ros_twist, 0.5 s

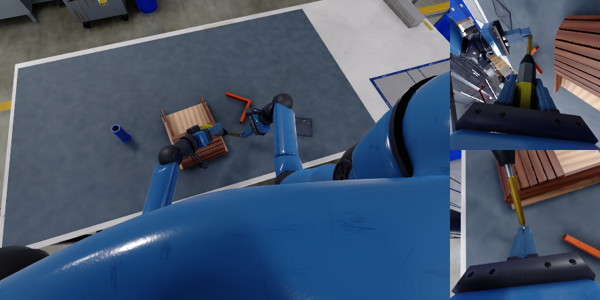R 442 -210 61, -1 58 -81, 100 0 -1, 2. L 449 -79 178, 50 -73 -47, 35 66 -66, 38. Base. Camera 85 -16 880, 35 -10 -93, -28 -96 0

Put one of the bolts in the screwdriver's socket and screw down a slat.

right_twist: {linear: {x: 0.000, y: 0.000, z: 0.000}, angular: {x: 0.00, y: 0.00, z: 0.00}}
right_gripper: {position: 0.000}
left_twist: {linear: {x: 0.006, y: -0.002, z: 0.001}, angular: {x: 0.00, y: 0.00, z: 0.00}}
left_gripper: {position: 0.028}
cmd_vel: {linear: {x: 0.000, y: 0.000}, angular: {z: 0.000}}
